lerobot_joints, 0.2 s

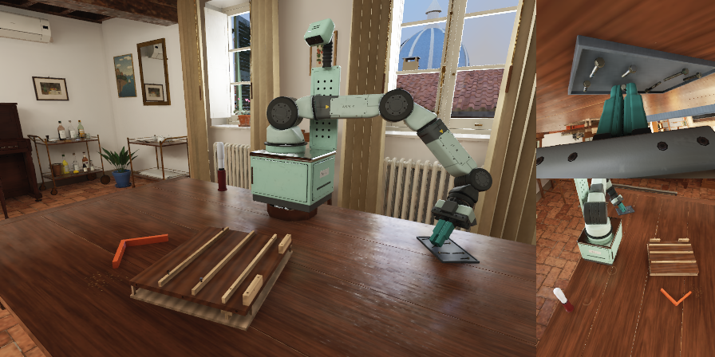R joints -105 81 -5 59 -32 73 145, 18 496 21, 66 -28 -69, 40 92 0, 6. Camera 928 534 406, -80 -55 -24, -57 82 -1
{"j1.pos": -104.9, "j2.pos": 81.1, "j3.pos": -5.2, "j4.pos": 59.2, "j5.pos": -32.1, "j6.pos": 73.2, "j7.pos": 145.2, "grip.pos": 6}

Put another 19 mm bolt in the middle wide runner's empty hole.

{"j1.pos": -104.9, "j2.pos": 80.7, "j3.pos": -5.2, "j4.pos": 59.5, "j5.pos": -32.0, "j6.pos": 73.1, "j7.pos": 145.1, "grip.pos": 4}
